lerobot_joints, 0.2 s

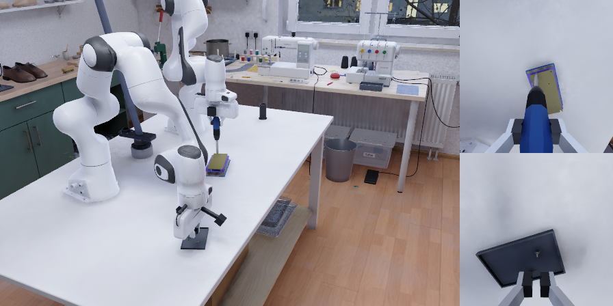R joints -10 27 -4 131 5 22 -202, 567 -499 805, -1 0 -100, 5 -100 0, 8. L joints 39 -9 4 154 2 34 -49, 358 78 944, -1 -1 -100, 100 0 -1, 28. Camera 1158 -1452 1587, -40 82 -42, 90 42 -2
{"right_j1.pos": -10.4, "right_j2.pos": 27.4, "right_j3.pos": -4.5, "right_j4.pos": 130.7, "right_j5.pos": 5.0, "right_j6.pos": 22.0, "right_j7.pos": -201.7, "right_grip.pos": 10, "left_j1.pos": 39.3, "left_j2.pos": -8.7, "left_j3.pos": 4.1, "left_j4.pos": 153.9, "left_j5.pos": 2.4, "left_j6.pos": 34.4, "left_j7.pos": -48.7, "left_grip.pos": 35}

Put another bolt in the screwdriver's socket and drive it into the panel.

{"right_j1.pos": -10.3, "right_j2.pos": 27.4, "right_j3.pos": -4.5, "right_j4.pos": 130.7, "right_j5.pos": 5.0, "right_j6.pos": 22.0, "right_j7.pos": -201.7, "right_grip.pos": 11, "left_j1.pos": 39.2, "left_j2.pos": -8.2, "left_j3.pos": 4.2, "left_j4.pos": 154.2, "left_j5.pos": 1.7, "left_j6.pos": 33.4, "left_j7.pos": -48.2, "left_grip.pos": 0}
